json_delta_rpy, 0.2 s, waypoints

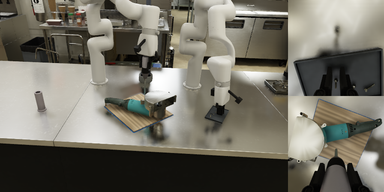R 385 9 270, 17 -9 -98, -50 -87 -1, 38. L 415 436 30, 9 11 -99, 78 -62 0, 13. Camera 1468 48 674, -88 -3 -48, -5 100 3

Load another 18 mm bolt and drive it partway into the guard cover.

{"right": {"position": {"x": -0.2, "y": 0.2, "z": 1.4}, "grip": 0.00}, "left": {"position": {"x": -0.5, "y": -0.2, "z": 3.5}, "grip": 0.13}}
